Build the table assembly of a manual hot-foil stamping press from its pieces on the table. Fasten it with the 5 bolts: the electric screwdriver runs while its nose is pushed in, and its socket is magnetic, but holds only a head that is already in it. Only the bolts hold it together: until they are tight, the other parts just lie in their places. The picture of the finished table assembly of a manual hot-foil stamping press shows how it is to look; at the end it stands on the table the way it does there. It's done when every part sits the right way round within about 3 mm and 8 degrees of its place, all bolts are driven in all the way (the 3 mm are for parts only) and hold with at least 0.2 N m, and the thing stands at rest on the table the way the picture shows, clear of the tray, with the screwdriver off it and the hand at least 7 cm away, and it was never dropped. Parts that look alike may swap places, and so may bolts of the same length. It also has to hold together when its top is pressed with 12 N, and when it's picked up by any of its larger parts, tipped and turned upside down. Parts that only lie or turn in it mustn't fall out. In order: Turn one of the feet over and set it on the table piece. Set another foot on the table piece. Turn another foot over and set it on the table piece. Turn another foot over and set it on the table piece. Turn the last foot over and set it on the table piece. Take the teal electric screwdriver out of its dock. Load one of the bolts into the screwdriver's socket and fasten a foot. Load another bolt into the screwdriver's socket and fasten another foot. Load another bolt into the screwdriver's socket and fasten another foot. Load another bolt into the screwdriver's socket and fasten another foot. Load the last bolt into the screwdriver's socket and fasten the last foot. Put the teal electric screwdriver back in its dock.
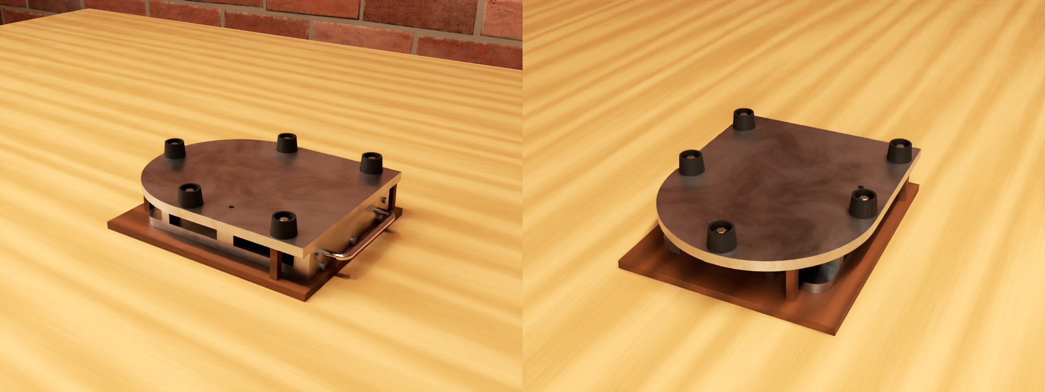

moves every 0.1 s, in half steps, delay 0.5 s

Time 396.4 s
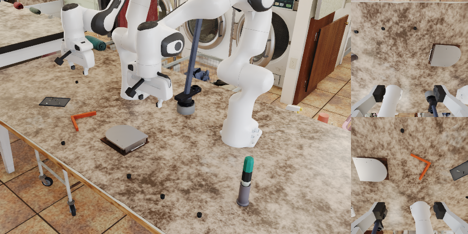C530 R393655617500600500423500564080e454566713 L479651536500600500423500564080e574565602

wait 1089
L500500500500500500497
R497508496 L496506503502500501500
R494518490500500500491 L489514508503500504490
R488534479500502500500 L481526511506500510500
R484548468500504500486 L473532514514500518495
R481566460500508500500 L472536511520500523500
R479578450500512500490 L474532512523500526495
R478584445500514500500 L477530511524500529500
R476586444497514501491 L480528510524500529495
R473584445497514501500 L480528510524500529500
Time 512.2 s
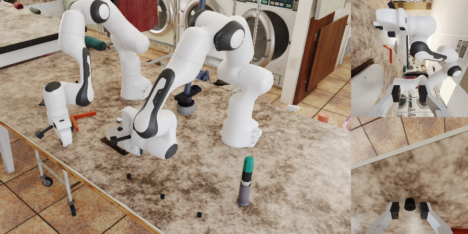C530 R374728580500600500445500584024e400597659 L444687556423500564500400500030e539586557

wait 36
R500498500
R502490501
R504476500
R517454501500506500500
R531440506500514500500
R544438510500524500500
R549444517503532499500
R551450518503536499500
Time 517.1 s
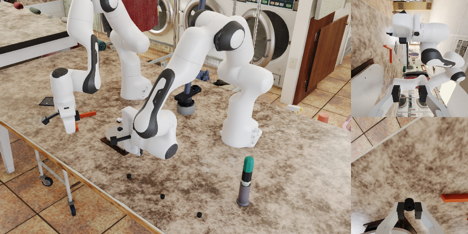C530 R384712582500600500463500593016e409586665 L444687556423500564500400500030e539586557

R547474498492528485500
R539480497484522477500
R531484495481518471500
R528484493481514471500
R526488492482514469500
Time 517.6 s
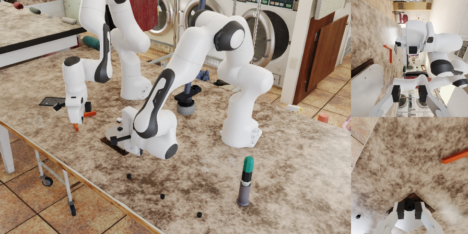C530 R398701584501600499498501600016e420577672 L444687556423500564500400500030e539586557

R525488490482514469500
R527490491482514469500
R527490491484514468500e483502507
R526490488485514466500
R521492484485512466500
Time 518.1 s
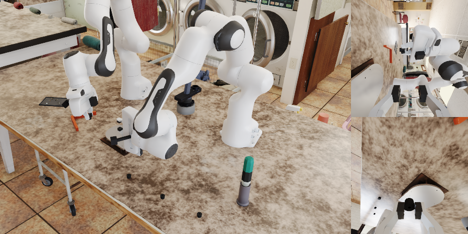C530 R408696583521596482519514597016e423574678 L444687556423500564500400500030e539586557

R524492483485512466500
R524492483486512464500
R524492483486510464500
R522494482486510464500
R522494482487510463500
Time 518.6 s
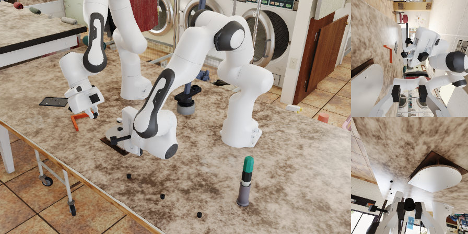C530 R415693580546580462538521590016e418574680 L444687556423500564500400500030e539586557

R522494482489508464500
R524496483489506464500
R524496483489506464500
R524494483487506463500
R522492482487504463500
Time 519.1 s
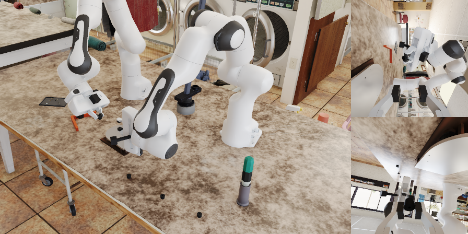C530 R422691575563557447554518583016e411577678 L444687556423500564500400500030e539586557

R522492482487502463500
R525494481486502464500
R528494478484502468500
R534496476487500472500e458548482
R533496478493500483500
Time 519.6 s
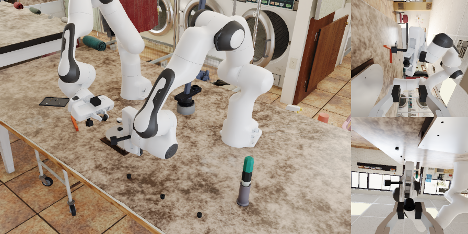C530 R428689570574527438562508578016e400584675 L444687556423500564500400500030e539586557

R526498483
R515498492
R504502497
hold
hold
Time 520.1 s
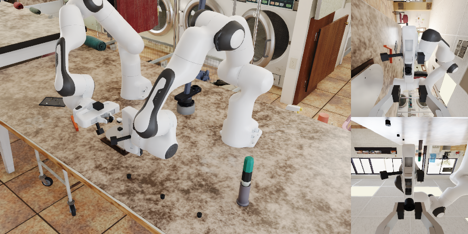C530 R436688564577500436564500577016e390595671 L444687556423500564500400500030e539586557

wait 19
L498502504
L493502510
L488502516
L481502522
L480502524
L484500519
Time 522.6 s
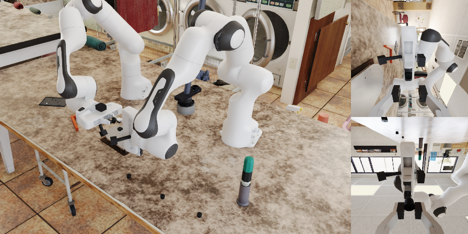C530 R438688563577500436564500577016e390596670 L444687556423500564500400500030e539586557

L489500513
L491500509
L492500507
L496500503
hold
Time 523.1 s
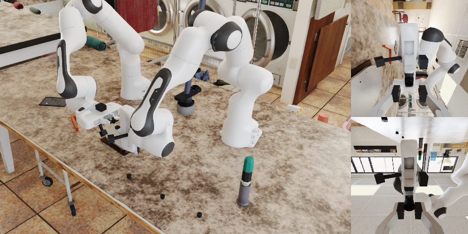C530 R438688563577500436564500577016e390596670 L440688561423500564500400500030e537587558

L500500500500500500470
L500500500
hold
hold
hold
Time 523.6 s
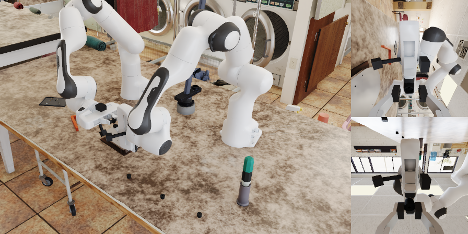C530 R438688563577500436564500577016e390596670 L438688563423500564500400500030e536587558

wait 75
R500500500500500500516
hold
hold
hold
hold
hold
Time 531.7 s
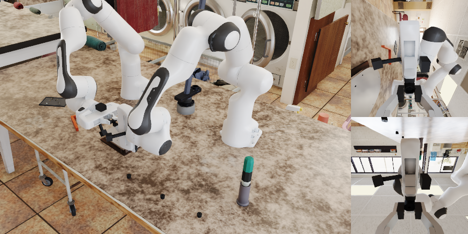C530 R438688563577500436564500577016e390596670 L438688563423500564500400500016e536587558

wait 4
R496500503 L505500498
R489500508 L514502493
R475502519 L521506492497500496500
R459502536 L524510500489500486500
R445502556500500504500 L521510508480500477500
R439502573497500510500 L517512510475500473500
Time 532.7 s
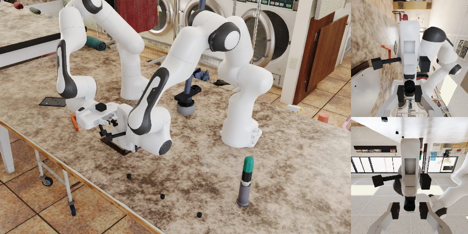C530 R438688563577500436564500577032e390596670 L439688563423500564500400500016e536587558

R438506583497498516500 L514514509474500472500
R437512585498498523500 L511512510474500472500
R438512583498496528500 L511510510474500472500
R442512583495494533500 L512512512474500470500
R447512583494494535500 L510510511474500470500
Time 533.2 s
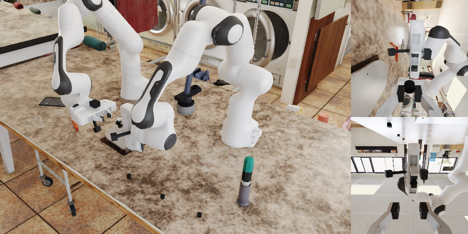C530 R426688575576503436564503576032e390591678 L444690563424518562486402512016e540581564

R448512581496494536500 L508510511474502470500
R446514581498492537500 L509510513473502469500
R444516580498490537500 L511510514472502471500
R446518581496488536500 L509510513474502472500
R446518581496488536500 L509510509474500470500
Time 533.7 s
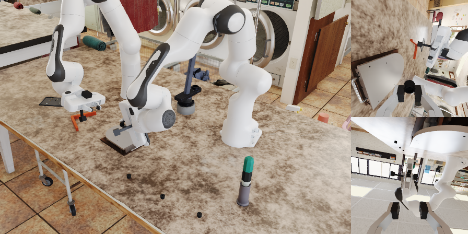C530 R410691597575520437559522578032e398580689 L447694566433551555462414533016e544575575

R446516581499488535500 L510512511474500470500
R441512581501486536500 L512510512474502472500
R440512580501484536500 L512510512474502472500
R439512582499484535500 L512508512474502472500
R442512585500482533504 L514510513474502472500
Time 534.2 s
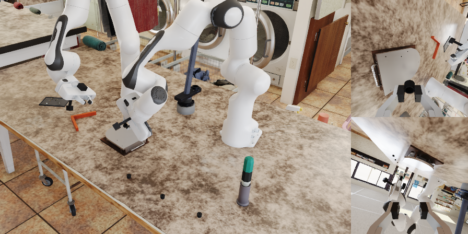C530 R397695617570540441544541580032e405574694 L450696568450576542443435550016e545573581

R445514587502482532500 L515510511475502473500
R448514586502482532500 L512510512476502471500
R446514585502480532497 L513512515476502471500
R446514585504480533500 L521518526478504476500
R449516584505480531500 L538530549487506485500
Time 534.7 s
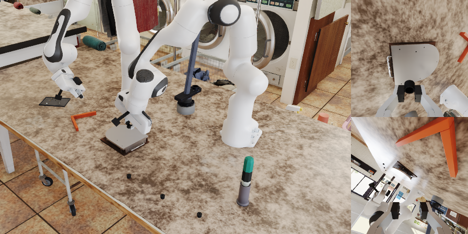C530 R382698639561560448519552583032e412571699 L454699571474594522430466563016e545573586

R454516582505478531507 L548544567495508493500
R456516579506476529500 L543554563498508499500
R456514579506476529500 L531552542
R456510583506476529500 L516540521
R458510588509476528500 L507526508
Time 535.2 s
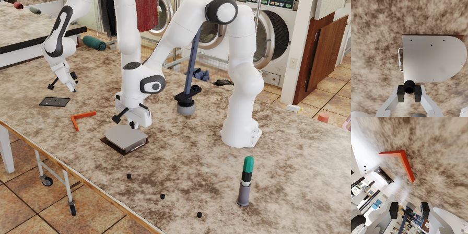C530 R367702664547579460485551584036e415569704 L460704578499600501427499569016e543573591

R460514594511476528500 L504512502500502500500
R465516596509476527500
R465512601510474525500
R467510602512474526500
R473510602513474524500
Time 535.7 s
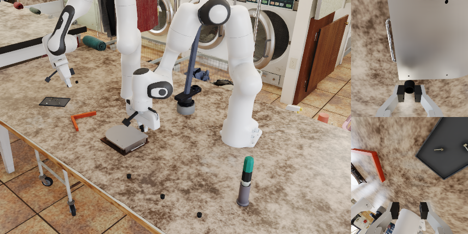C530 R355706686532591473455540580033e415569707 L467715588500600500430500571016e538575593

R484510603513474524500
R492510605514476522500
R498510606514478518500
R500514606511482514500e489508537
R503522601508488511500
